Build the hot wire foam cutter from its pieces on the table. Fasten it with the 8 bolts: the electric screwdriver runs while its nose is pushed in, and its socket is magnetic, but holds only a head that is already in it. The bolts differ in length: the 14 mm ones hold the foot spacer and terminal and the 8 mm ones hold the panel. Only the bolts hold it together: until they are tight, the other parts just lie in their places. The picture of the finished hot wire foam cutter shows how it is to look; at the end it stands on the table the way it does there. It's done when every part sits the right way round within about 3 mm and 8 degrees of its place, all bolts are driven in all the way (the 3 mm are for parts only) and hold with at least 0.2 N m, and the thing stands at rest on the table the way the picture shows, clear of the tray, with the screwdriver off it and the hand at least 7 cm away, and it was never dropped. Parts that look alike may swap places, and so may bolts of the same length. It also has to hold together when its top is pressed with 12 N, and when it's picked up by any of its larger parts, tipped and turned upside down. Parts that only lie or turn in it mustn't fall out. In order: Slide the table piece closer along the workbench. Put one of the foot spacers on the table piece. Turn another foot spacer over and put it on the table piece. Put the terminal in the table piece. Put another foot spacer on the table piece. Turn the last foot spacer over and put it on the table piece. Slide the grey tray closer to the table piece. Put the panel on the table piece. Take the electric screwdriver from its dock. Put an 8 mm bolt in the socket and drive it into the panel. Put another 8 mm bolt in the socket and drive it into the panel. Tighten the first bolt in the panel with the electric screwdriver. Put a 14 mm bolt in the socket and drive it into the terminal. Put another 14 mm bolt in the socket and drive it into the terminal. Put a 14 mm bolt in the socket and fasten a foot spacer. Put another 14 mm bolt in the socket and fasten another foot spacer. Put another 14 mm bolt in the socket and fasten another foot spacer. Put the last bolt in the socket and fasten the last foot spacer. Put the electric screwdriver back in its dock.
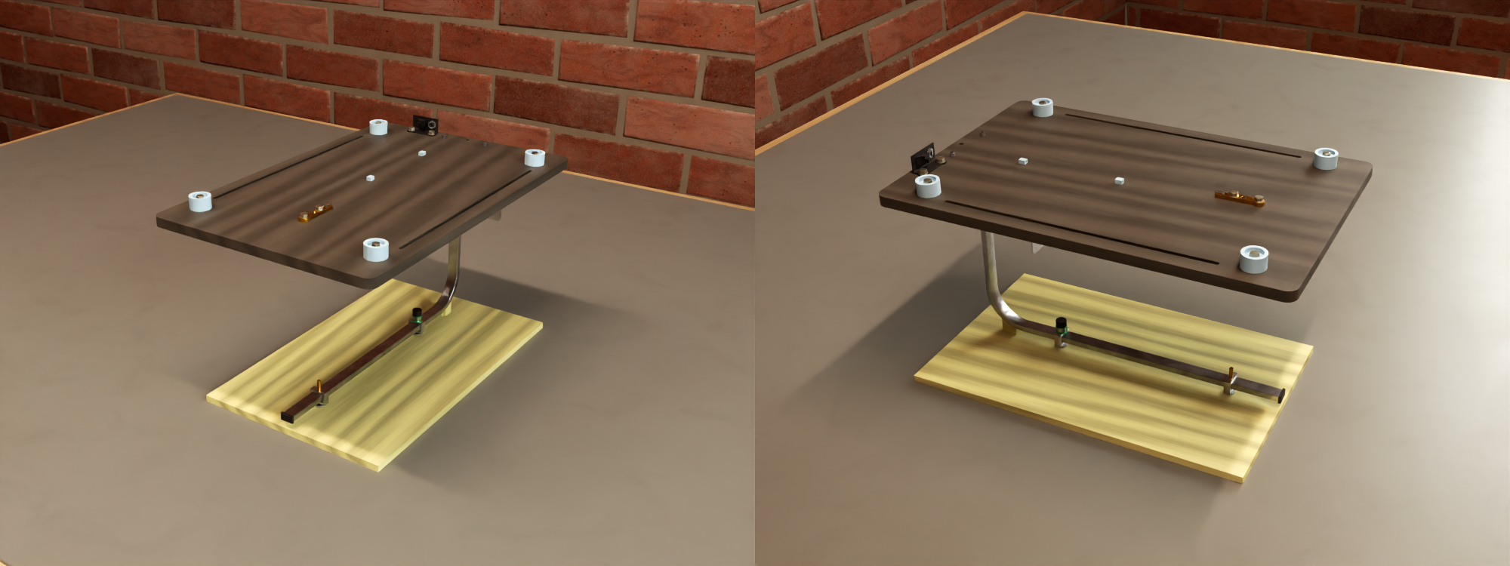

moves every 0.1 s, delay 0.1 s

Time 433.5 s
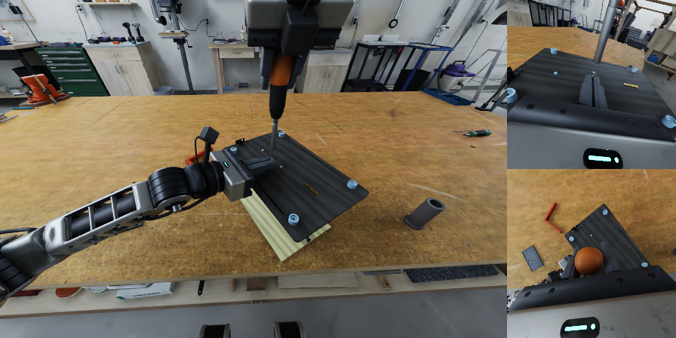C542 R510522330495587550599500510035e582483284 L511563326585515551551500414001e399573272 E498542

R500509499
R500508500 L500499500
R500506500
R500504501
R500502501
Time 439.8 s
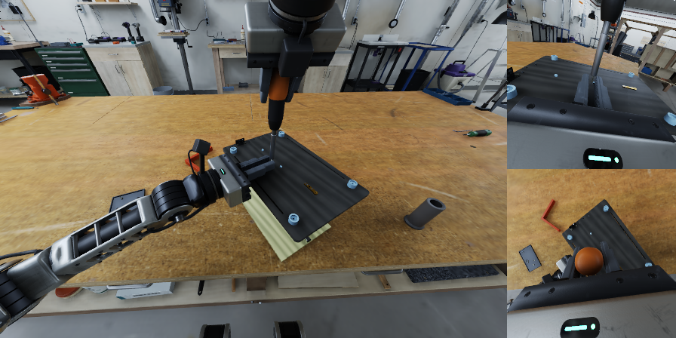C542 R510527330495587549599500510035e582485284 L509563326586500551551500414011e400581264 E498542

R516492487500506500500 L465492494497500510500
R526501479500510500500 L459489498495500514500
R532506474500512500500 L455490500494501517500
R534509474499513500500 L451493500493501518500
R529508477499511500500e519500484 L448497500492501519500
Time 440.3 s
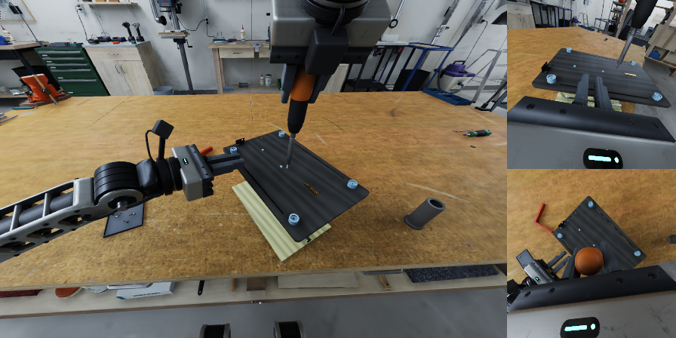C542 R520526321501587550600500497035e590484279 L490559323584521550550504414011e382558261 E498542

R521506483500508499500 L447502500492501519503
R512503490500505499500 L447504499492502518500
L446505499492502518495
R501500499 L446504499492503518500
L447504499492503519500
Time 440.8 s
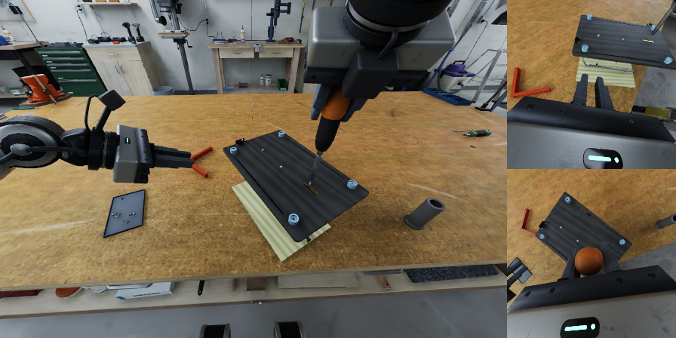C542 R530529314508587549599499484035e596484273 L462559323572554543547508412009e372538248 E498542

L447505499492503519500
L447506499492502519500
L450511499491502519500
L455520499491503519500
L462531500491503518500
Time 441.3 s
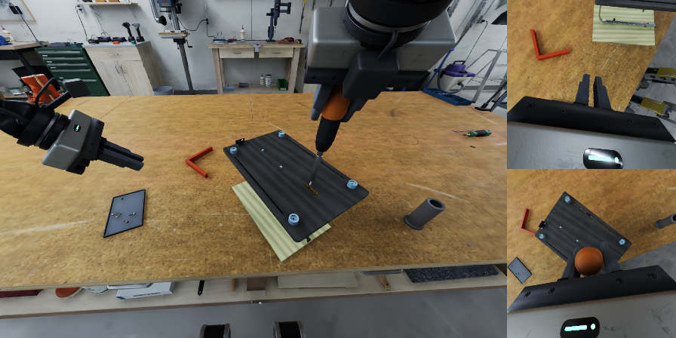C542 R530529314508587549599499484035e596484274 L434562322551580531539510409009e371535245 E498542

L468542500491503518500
L472548499491503519500
R500499500 L474549498490503519500
L474548497490503518500
L474546498491503517500
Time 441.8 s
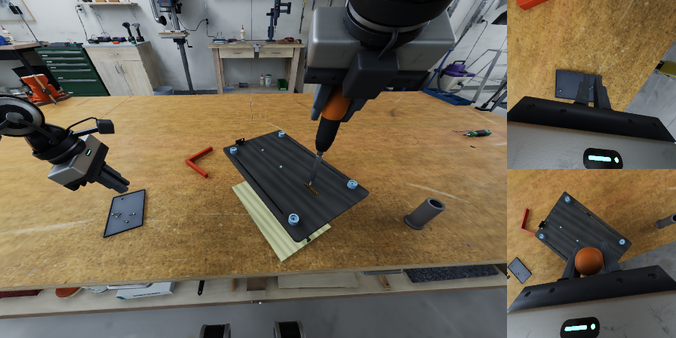C542 R530529314508587549599499484035e596484274 L417583322523597513531506405009e373538250 E498542

L478539498492503514500
L484529499494502511500
L490517499497501507500
hold
L499501500
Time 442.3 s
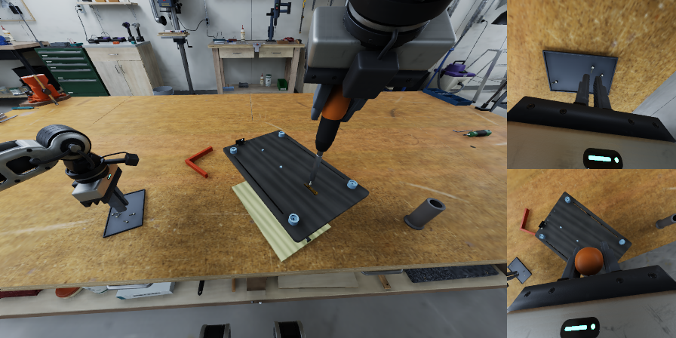C542 R530529314508587549599499484035e596484273 L407601321500600500526500403009e375543256 E498542

hold
hold
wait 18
R501500500 L500503500500501500500
R503502500 L500508500
R503504501 L500512500500502500500
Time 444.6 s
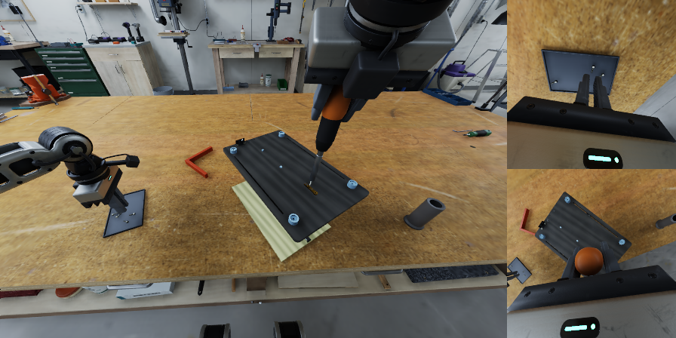C542 R530529314508587549599499484035e596484273 L406603321500600500525500403009e375544256 E498542

R502504501 L500515500
R500504500 L500515500500501500500
R500503499 L500513500
R500502500 L500509500
R500501500 L500507500
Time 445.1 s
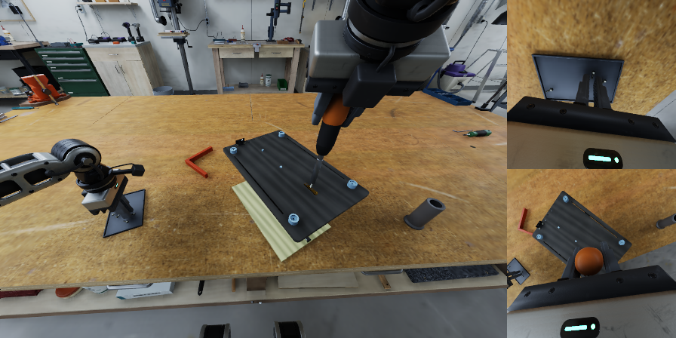C542 R531531314508587549599500484035e597485274 L406610321500600500523500403009e376546256 E498542

L500505500
hold
hold
L500501500500500500491
hold
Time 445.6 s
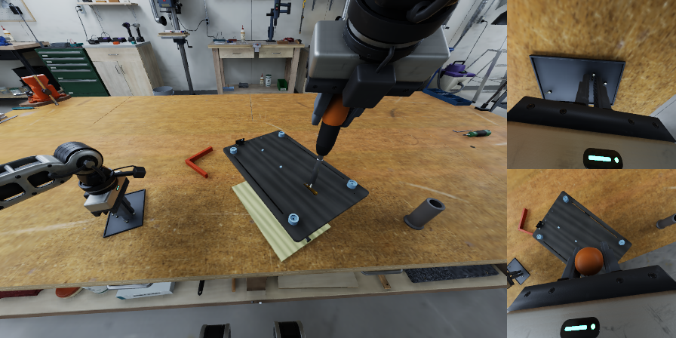C542 R531531314508587549599500484035e597485274 L406611321500600500523500403009e376546256 E498542

hold
hold
hold
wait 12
R499501500
R497500501
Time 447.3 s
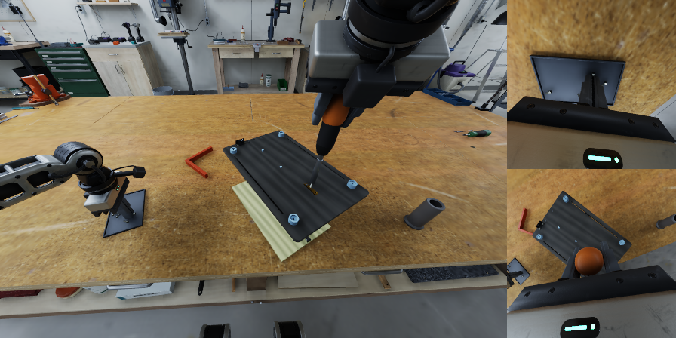C542 R531531314508587549599499484035e597485274 L406611321500600500523500403001e376546256 E498542

hold
R497500501500500501500
hold
R499500500
hold
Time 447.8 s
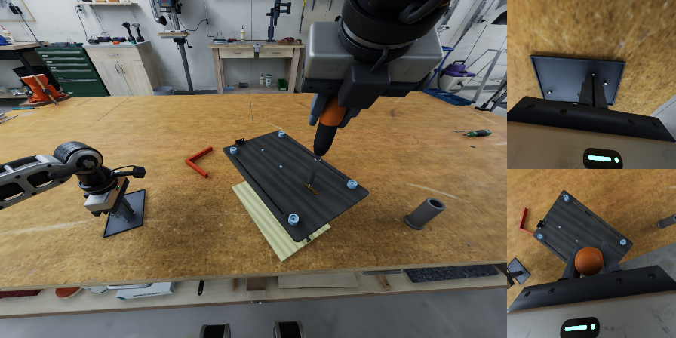C542 R530532314508587549599499484035e596485275 L406611321500600500523500403001e376546256 E498542

hold
hold
hold
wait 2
R500501500
R501503500
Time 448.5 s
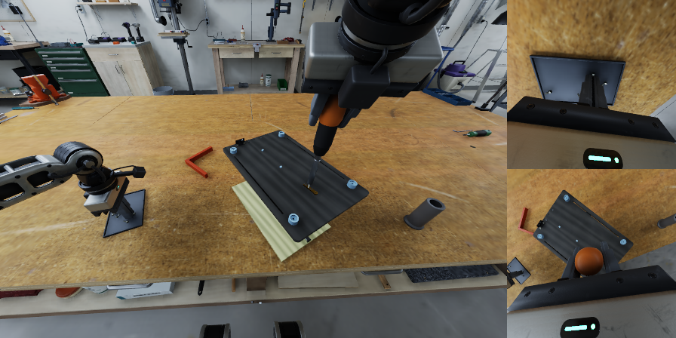C542 R530532314508587549599500484035e596485275 L406611321500600500523500403001e376546256 E498542

R501504500
R500503500
R499502500
hold
hold
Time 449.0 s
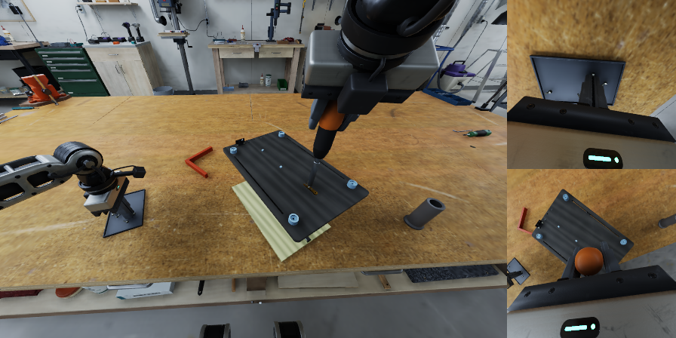C542 R530533314508587549599500484035e597486275 L406611321500600500523500403001e376546256 E498542

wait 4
R499500499
R500500499
R501501499
R502501501
R502501502
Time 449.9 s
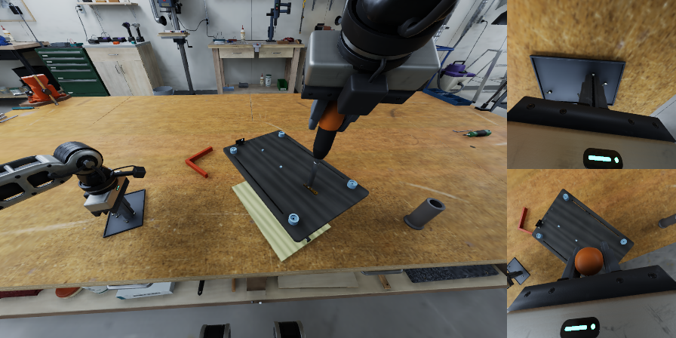C542 R530533314508587549599500484035e597486275 L406611321500600500523500403001e376546256 E498542

R500501503
R497500502
R497500500
R498500498
R501500497
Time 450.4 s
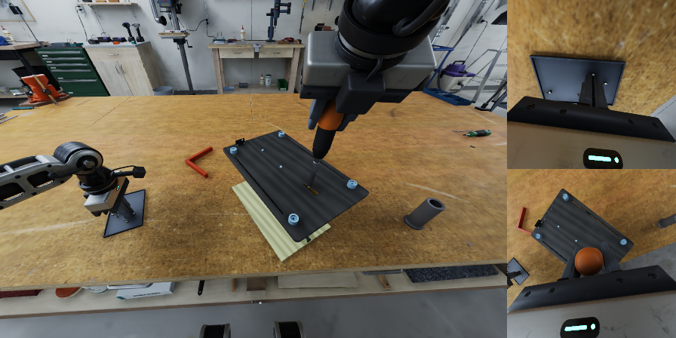C542 R530534315509587548599499484035e596486275 L406611321500600500523500403001e376546256 E498542

R503500498
R503500500
R500501501
hold
R499501501
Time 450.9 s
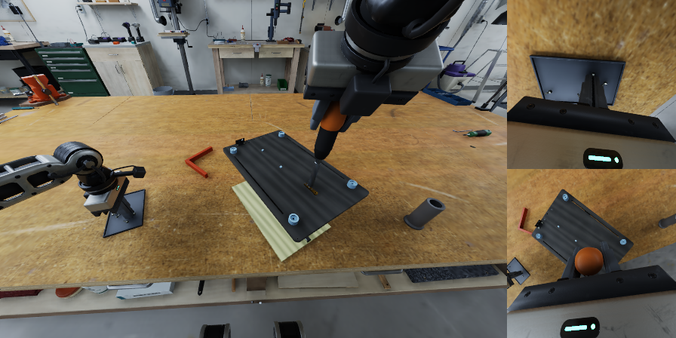C542 R530534314508587549599500484035e597486275 L406611321500600500523500403001e376546256 E498542

hold
hold
hold
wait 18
R500503500
R500505500
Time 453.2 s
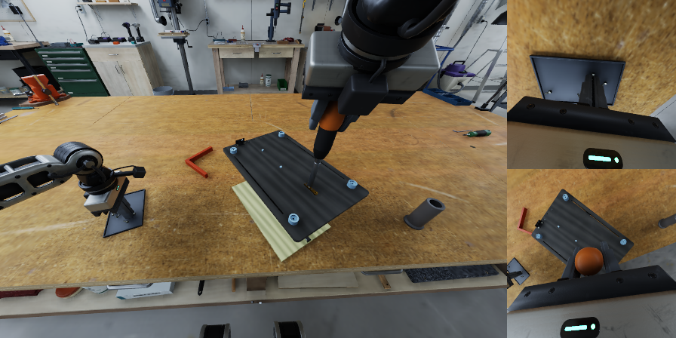C542 R530534314508587549599500484035e597486275 L406611321500600500523500403001e376546256 E498542

R500506500
R500506501
hold
hold
hold
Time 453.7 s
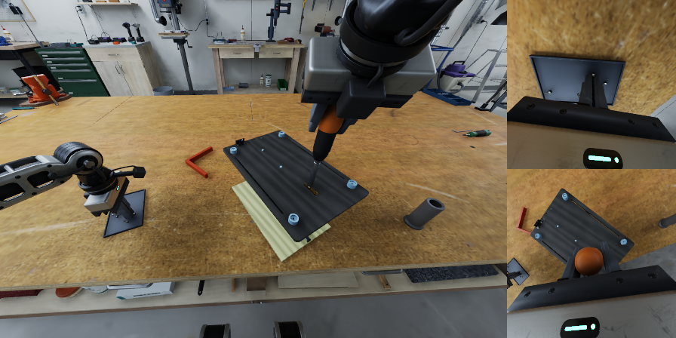C542 R530535314508587549599500484035e597486275 L406611321500600500523500403001e376546256 E498542

hold
hold
hold
hold
hold
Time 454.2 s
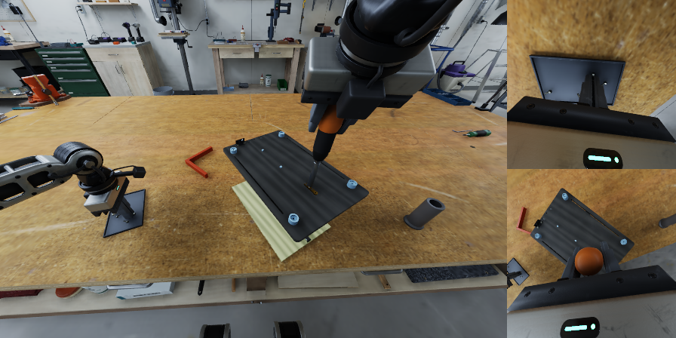C542 R530535314508587549599500484035e597486276 L406611321500600500523500403001e376546256 E498542

hold
hold
hold
hold
hold
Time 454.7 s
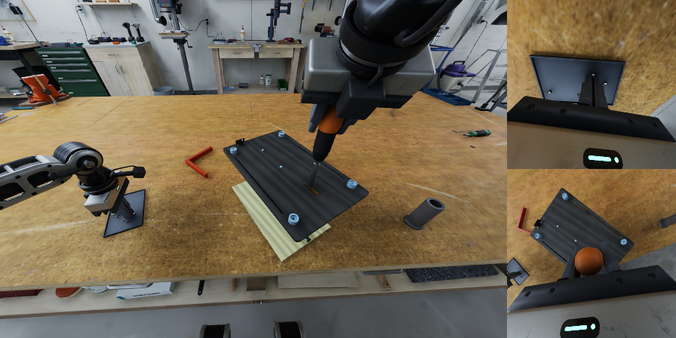C542 R530535314508587549599500484035e597486275 L406611321500600500523500403001e376546256 E498542

hold
hold
hold
hold
L499496500
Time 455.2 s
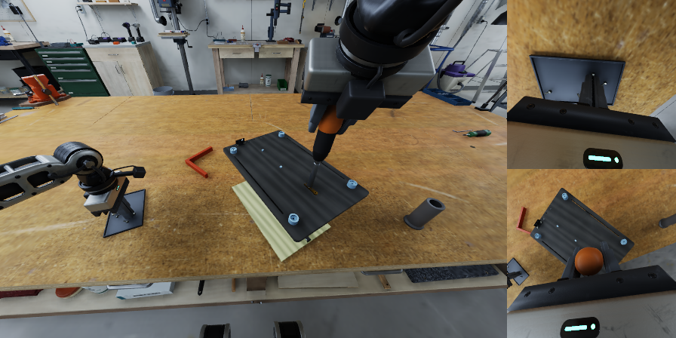C542 R530535314508587549599500484035e597486276 L406611321500600500523500403001e376546256 E498542

R500504500 L500490500
L502479501501500498500
L506471502502499496500
L513463502504498493500
L520459502506498489500e495485491
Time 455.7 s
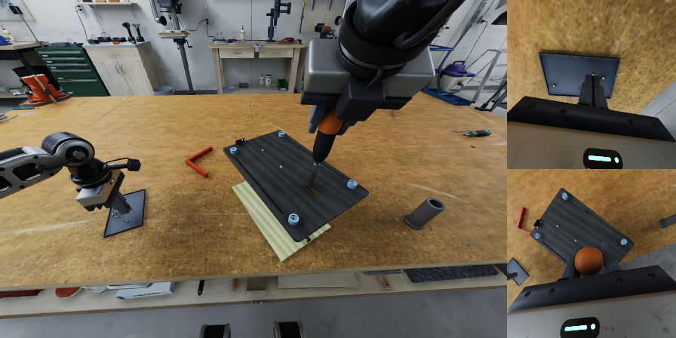C542 R530535314508587549599500484035e597486275 L407603321503600502524501403001e375544255 E498542

L523454502507497486500
L525452503508496485500
R500504501 L526452503508497485500
L526452503507497485500
L527454503507497485500
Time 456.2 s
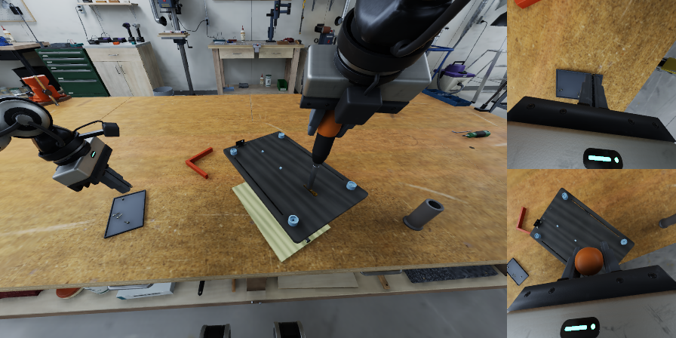C542 R530536314508587549599500484035e597487276 L419580322525595516530508405001e373538250 E498542

L530458503507497485500
R500503500 L537470503507497484500
L545482503507497484500
L550491503507497484500
R500504501 L552495503507497485500
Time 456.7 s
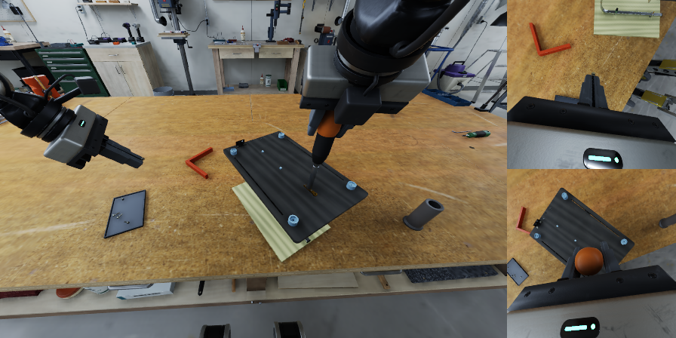C542 R530536314508587549599500484035e597487276 L438561324549582529538510408001e372537250 E498542

L553497503506497485500
L554498503506498484500e505509514
L554498503506498484500
L553497503507498484500
L553497503506498484500
